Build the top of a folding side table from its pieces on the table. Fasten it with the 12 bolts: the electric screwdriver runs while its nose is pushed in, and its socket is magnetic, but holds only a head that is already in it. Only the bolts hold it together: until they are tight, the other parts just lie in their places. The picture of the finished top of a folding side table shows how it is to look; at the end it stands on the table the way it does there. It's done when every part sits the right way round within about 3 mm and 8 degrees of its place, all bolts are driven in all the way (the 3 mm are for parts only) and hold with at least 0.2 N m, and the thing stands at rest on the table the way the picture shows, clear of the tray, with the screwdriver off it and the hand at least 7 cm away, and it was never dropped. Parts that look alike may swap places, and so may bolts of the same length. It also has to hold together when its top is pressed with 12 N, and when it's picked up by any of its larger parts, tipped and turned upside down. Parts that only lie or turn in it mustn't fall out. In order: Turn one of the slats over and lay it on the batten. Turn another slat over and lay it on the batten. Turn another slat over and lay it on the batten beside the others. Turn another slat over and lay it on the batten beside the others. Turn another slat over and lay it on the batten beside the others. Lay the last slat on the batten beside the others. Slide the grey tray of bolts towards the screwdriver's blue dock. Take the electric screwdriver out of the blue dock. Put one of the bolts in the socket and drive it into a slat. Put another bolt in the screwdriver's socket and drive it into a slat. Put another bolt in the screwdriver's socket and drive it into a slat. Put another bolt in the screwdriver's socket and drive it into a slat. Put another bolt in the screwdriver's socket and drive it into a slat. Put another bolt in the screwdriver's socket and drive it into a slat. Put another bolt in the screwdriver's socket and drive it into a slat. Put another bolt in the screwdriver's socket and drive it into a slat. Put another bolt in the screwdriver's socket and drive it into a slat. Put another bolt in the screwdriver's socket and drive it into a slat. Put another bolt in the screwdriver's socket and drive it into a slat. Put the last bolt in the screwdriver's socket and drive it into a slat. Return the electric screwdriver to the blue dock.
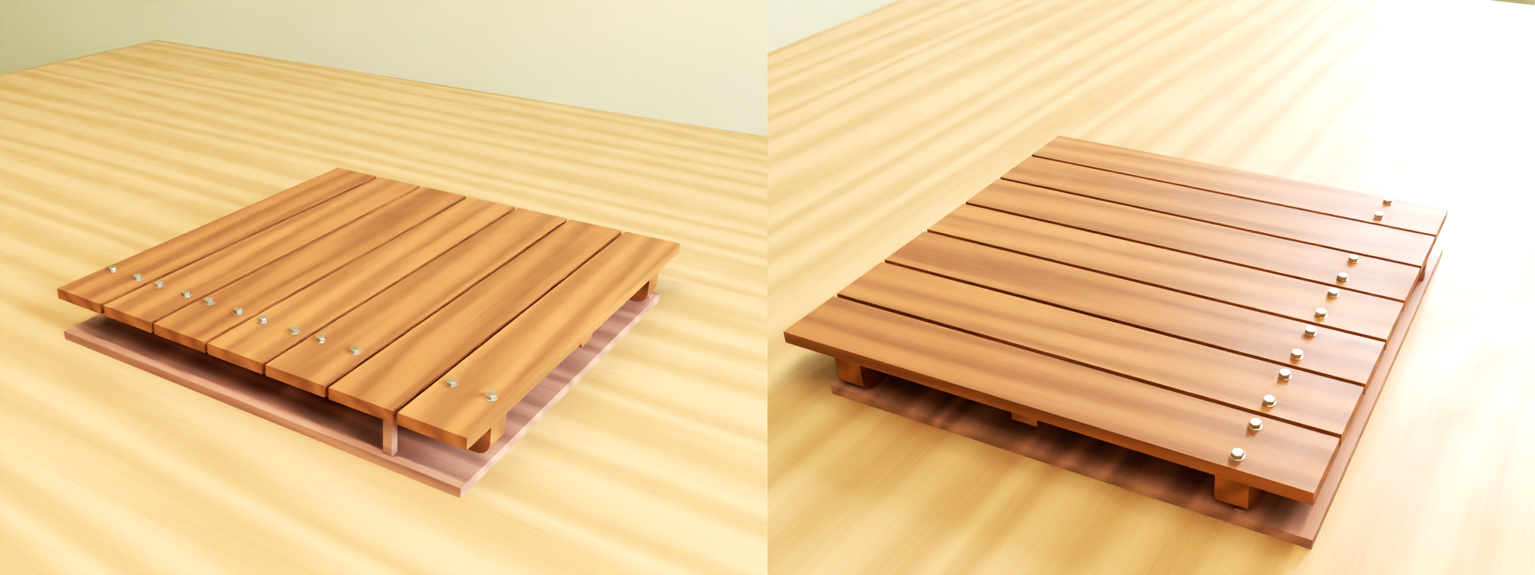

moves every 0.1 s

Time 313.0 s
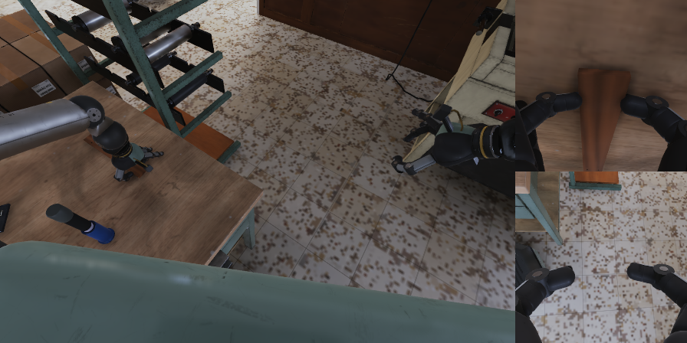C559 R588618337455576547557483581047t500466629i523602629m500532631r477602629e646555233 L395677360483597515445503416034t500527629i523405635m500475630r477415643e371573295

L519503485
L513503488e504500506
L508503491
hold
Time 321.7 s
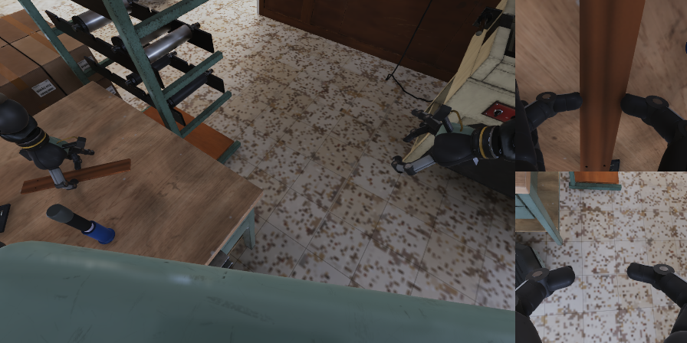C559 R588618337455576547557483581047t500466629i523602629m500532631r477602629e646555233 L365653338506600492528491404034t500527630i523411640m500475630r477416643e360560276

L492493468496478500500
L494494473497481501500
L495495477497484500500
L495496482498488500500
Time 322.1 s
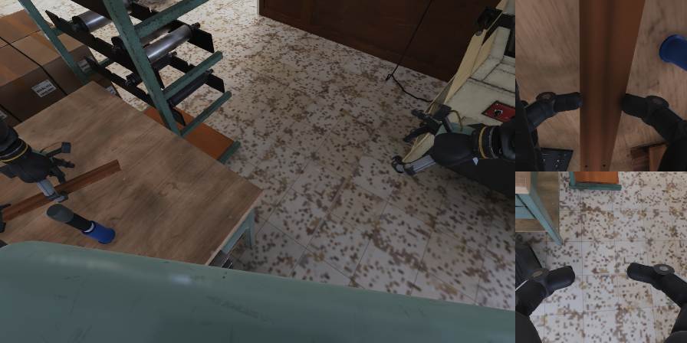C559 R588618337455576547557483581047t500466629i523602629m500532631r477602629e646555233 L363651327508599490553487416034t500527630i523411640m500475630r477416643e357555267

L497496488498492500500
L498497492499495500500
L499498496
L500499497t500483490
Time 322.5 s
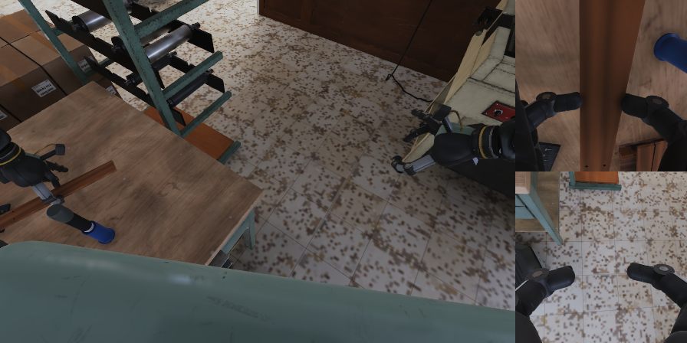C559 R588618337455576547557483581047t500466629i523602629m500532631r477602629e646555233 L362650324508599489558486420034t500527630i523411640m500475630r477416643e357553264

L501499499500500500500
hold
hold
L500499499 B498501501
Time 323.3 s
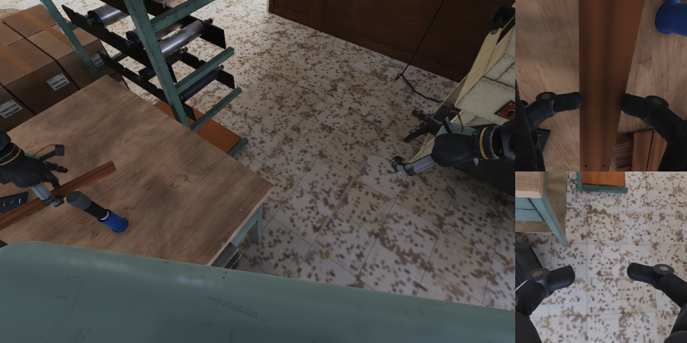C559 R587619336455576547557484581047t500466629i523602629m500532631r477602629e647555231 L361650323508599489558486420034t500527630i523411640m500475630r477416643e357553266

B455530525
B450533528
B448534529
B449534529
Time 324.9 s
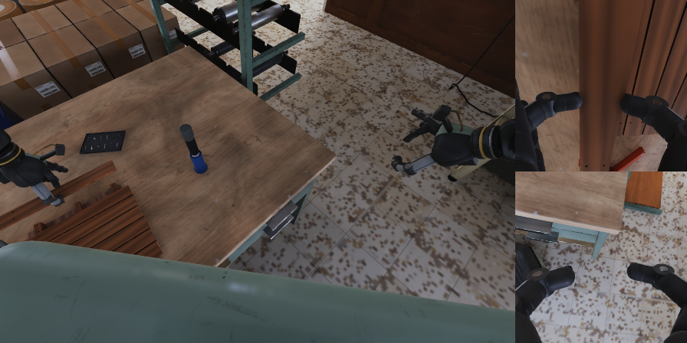C559 R588618337455576547557483580047t500466629i523602629m500532631r477602629e647555233 L362651324508599489558486420034t500527630i523411640m500475630r477416643e357553265

hold
hold
hold
hold
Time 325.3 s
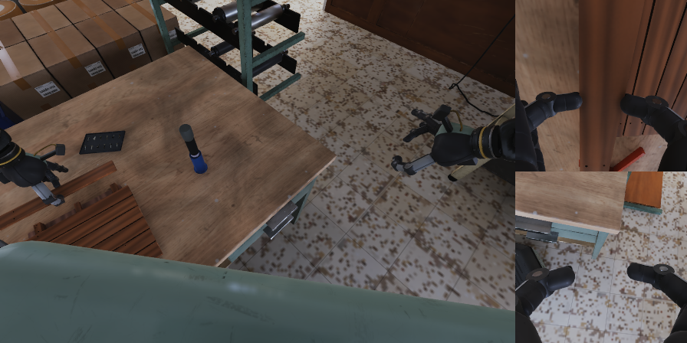C559 R588618337455576547557483581047t500466629i523602629m500532631r477602629e646555233 L362651324508599489558486420034t500527630i523411640m500475630r477416643e357553264

hold
hold
hold
hold
hold
hold
hold
Lm500523489
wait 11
L500500499
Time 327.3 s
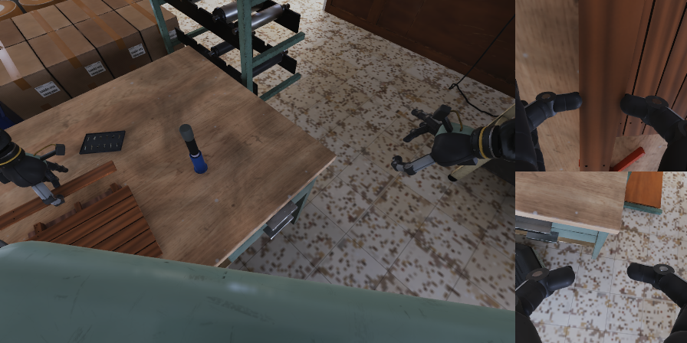C559 R588618337455576547557483581047t500466629i523602629m500532631r477602629e646555233 L362651324508599489558486420034t500527630i523411640m500475630r477416643e357553264

L500504498
L499510498
L499518497
L498524495
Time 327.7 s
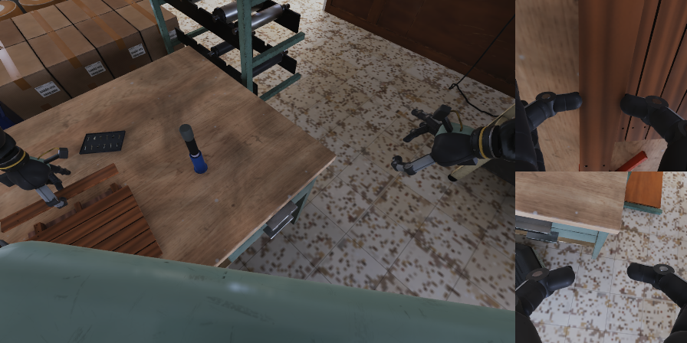C559 R588618337455576547557483581047t500466629i523602629m500532631r477602629e646555233 L361655324508599489558486420034t500527630i523411640m500475630r477416643e357554265

L498523496501499501500
L498518496
L499512497m500523490
L500507497
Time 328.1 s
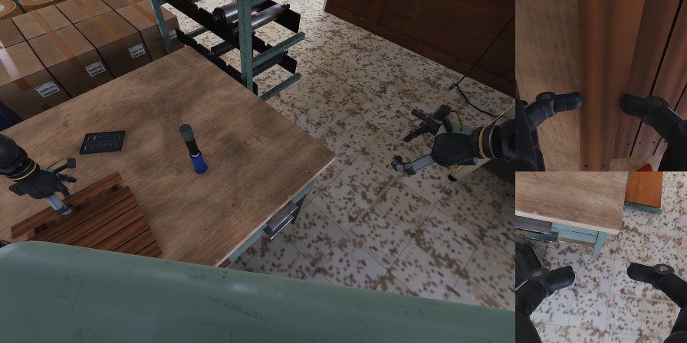C559 R588618337455576547557483581047t500466629i523602629m500532631r477602629e646555233 L360664323508599489559487420034t500527629i523411640m500475630r477416643e357556267

hold
Lt500484490m500524489
hold
hold
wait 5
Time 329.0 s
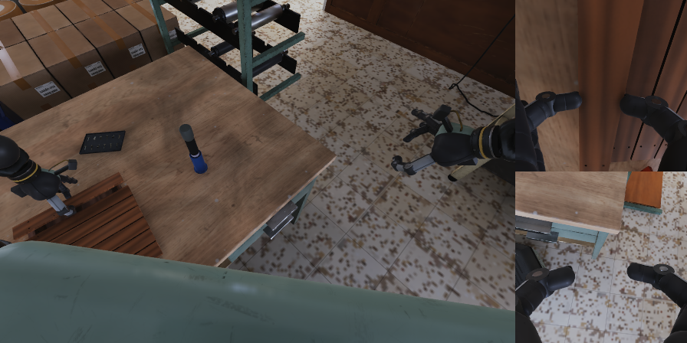C559 R588618337455576547557483581047t500466629i523602629m500532631r477602629e646555233 L360665322508599490559487420034t500527629i523411640m500475631r477416643e357556266

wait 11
Lm500524488
hold
hold
L500501500
L501503500501500500500
L501504499
L500504499501500501500
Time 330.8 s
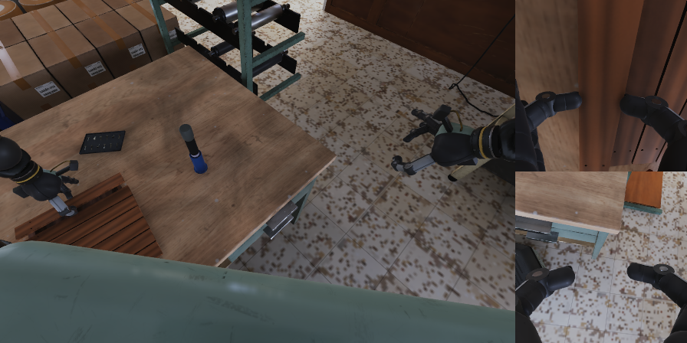C559 R588618337455576547557483581047t500466629i523602629m500532631r477602629e646555233 L361666323508599490559488420034t500527629i523411640m500475631r477416643e357556267

L500505499
L501505499
L500504499
L500503500
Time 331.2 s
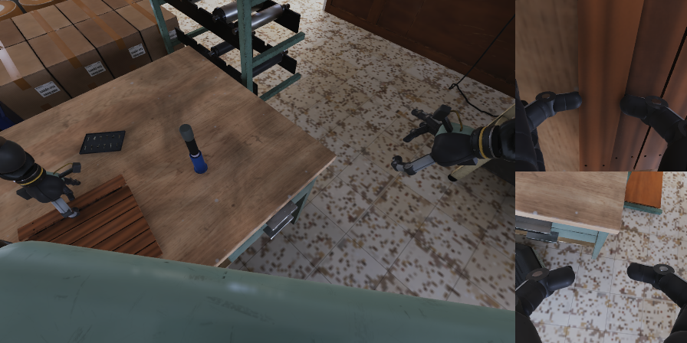C559 R588618337455576547557483581047t500466629i523602629m500532631r477602629e646555233 L360669323507599491559488420034t500527629i523411640m500475631r477416643e357557267

L500502499
L501502499
L501502499
hold
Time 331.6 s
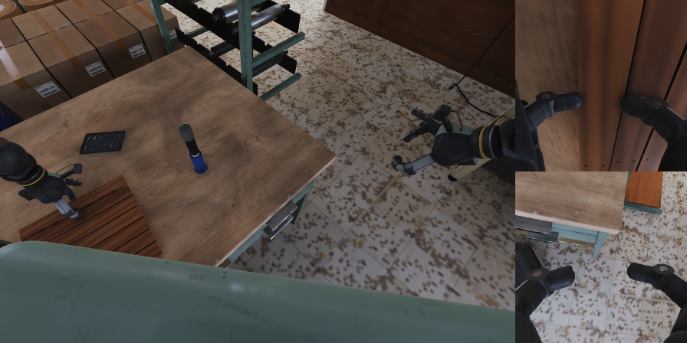C559 R588618337455576547557483581047t500466629i523602629m500532631r477602629e646555233 L361670323507599491559488420034t500527629i523411640m500475631r477416643e357558268

L500500499
hold
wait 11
L501500500
hold
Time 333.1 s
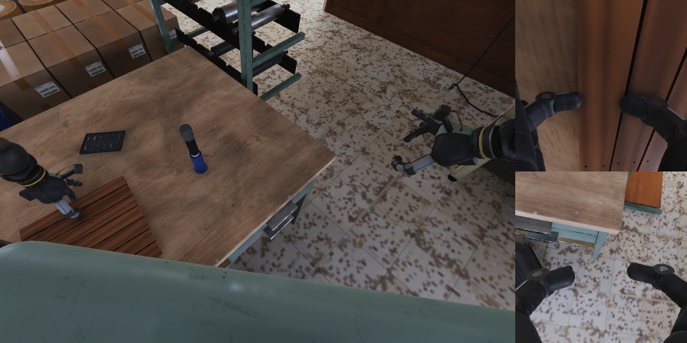C559 R588618337455576547557483581047t500466629i523602629m500532631r477602629e646555233 L361671323507599491559488420034t500527629i523411640m500475631r477416643e358558268

Lt500484491
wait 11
Lt500488494m500519492r500496498
Lt500496498m500507498r500499499
Lt500501500m500500501r500501500
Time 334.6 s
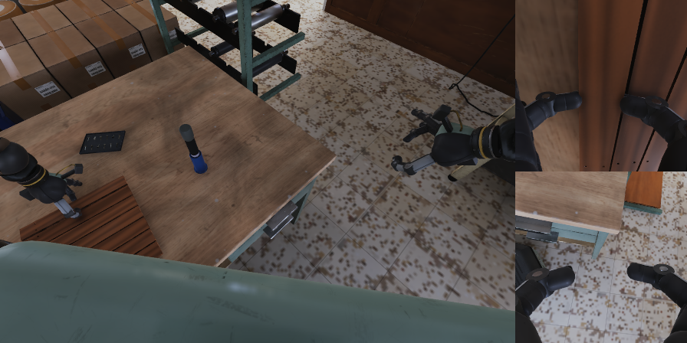C559 R588618338455576547557483581047t500466629i523602629m500532631r477602629e646555233 L361670323507599491559488420034t500527629i523411640m500475631r477415642e358558268

Lm500499500r500501501
Lt500502500i500499499m500498500r500502501
Lt500503500m500498500
Lt500505500i500497498m500496500r500498499
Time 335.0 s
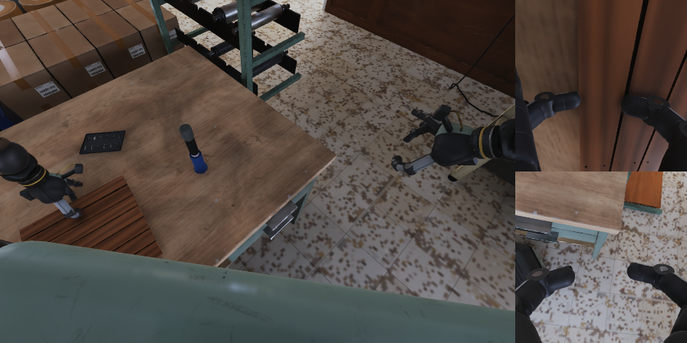C559 R588618337455576547557483581047t500466629i523602629m500532631r477602629e646555233 L361671323507599491559488420037t500528629i523413641m500473631r477417644e358558268

Lt500507500i500492494m500495500r500491495
Lt500507501i500493495r500488492
Li500489492r500489492
Li500490492r500493495
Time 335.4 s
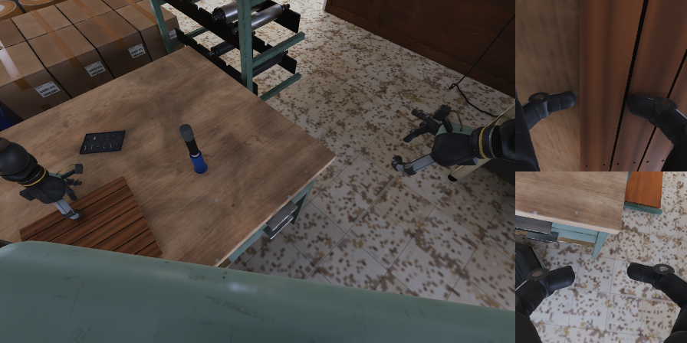C559 R588618337455576547557483581047t500466629i523602629m500532631r477602629e646555233 L361671323507599491559488420048t500534629i523406637m500469631r477406637e358558268

Li500492494
Lt500501500r500496496
L500498499i500496497r500496496
L500496499t500500501i500496496r500494494
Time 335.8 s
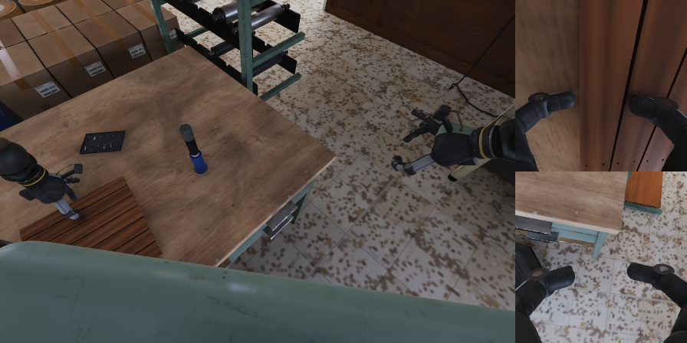C559 R588618337455576547557483581047t500466629i523602629m500532631r477602629e646555233 L361670323507599491559488420049t500535629i523400632m500469631r477404635e358558268

Lt500498500r500492493
L501498499i500497497
Li500497498
Lr500497497
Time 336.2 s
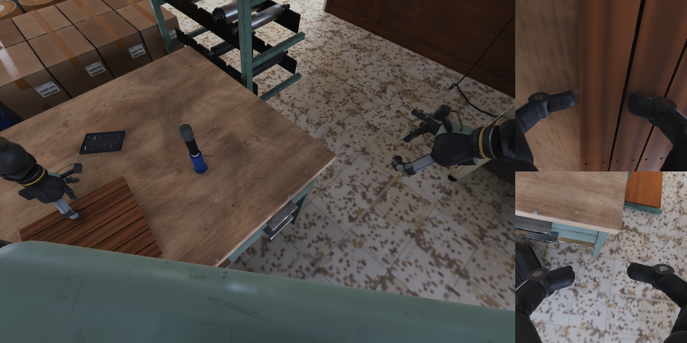C559 R588618337455576547557483581047t500466629i523602629m500532631r477602629e646555233 L361670323507599491559488420047t500534629i523400631m500469631r477398630e357558268

Li500496497
Li500498498
L500499499r500497497
hold
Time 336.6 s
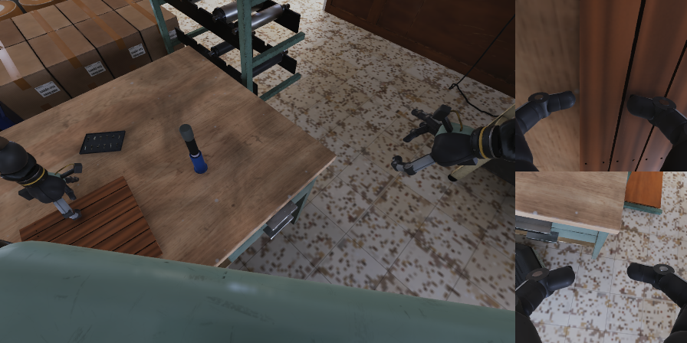C559 R588618337455576547557483581047t500466629i523602629m500532631r477602629e646555233 L361670323507599491559488420047t500533629i523400631m500469631r477400631e357558268

Li500498498
Li500497497
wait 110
L500498499
L500494499
L500487499
L500477500501501500500
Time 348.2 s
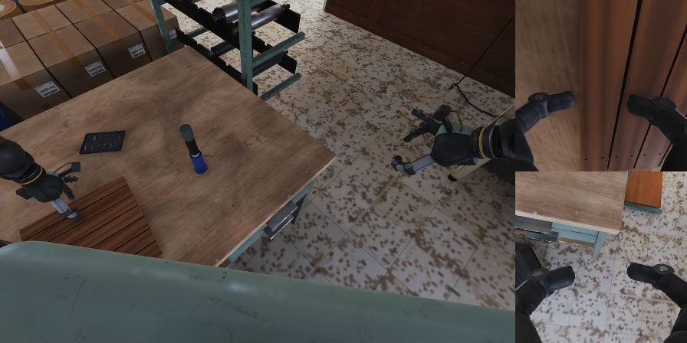C559 R588618337455576547557483581047t500466629i523602629m500532631r477602629e646555233 L361667323507599491559488420047t500533629i523400631m500469631r477399631e357557267

L500470505
L498471518504504501500
L496477533507507501500
L495486544509509502500
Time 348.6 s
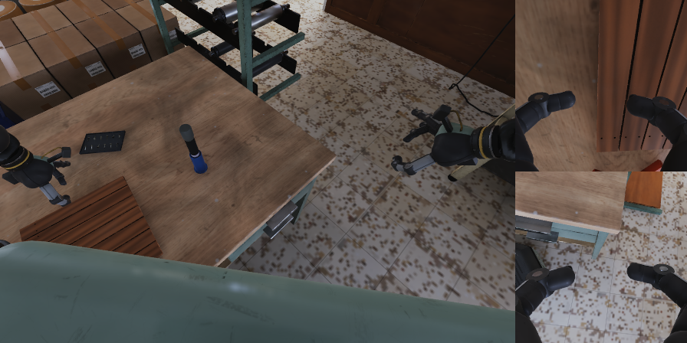C559 R588618338455576547557483580047t500466629i523602629m500532631r477602629e646555233 L359656331506600497554494416047t500533629i523400631m500469631r477399631e357555266

L494493548510509502500
L494496549510509503500
L494496550511510503500
L495496549511510504500
